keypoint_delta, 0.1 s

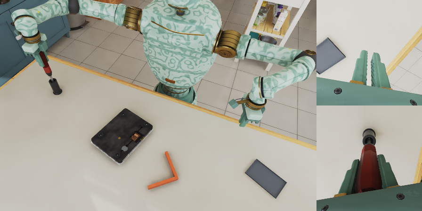R -516 696 814, 0 100 1, 22 -1 98, 29. L 379 728 511, 0 100 0, 8 0 100, 9. Base. Camera 1671, 3 78 63, 100 -4 0

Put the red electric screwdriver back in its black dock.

R501526500501499509497500490 L500500500501500505500500496 B500500500
